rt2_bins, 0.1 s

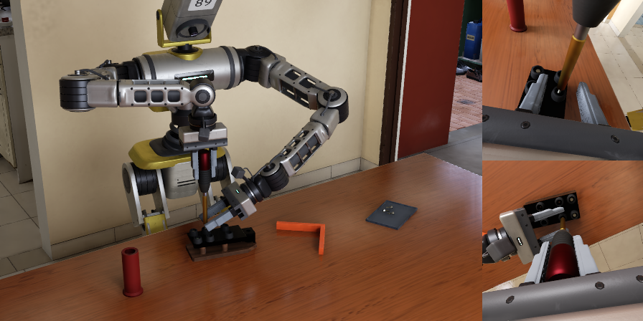R 412 -94 216, 0 0 -100, -11 -99 0, 32. L 409 -88 78, -9 -88 -47, -99 10 0, 44. Base. Camera 1903 -668 916, -84 38 -39, 41 91 0

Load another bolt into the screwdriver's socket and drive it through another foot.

0 128 128 126 128 128 128 205 128 128 128 128 128 128 154 128 128 128
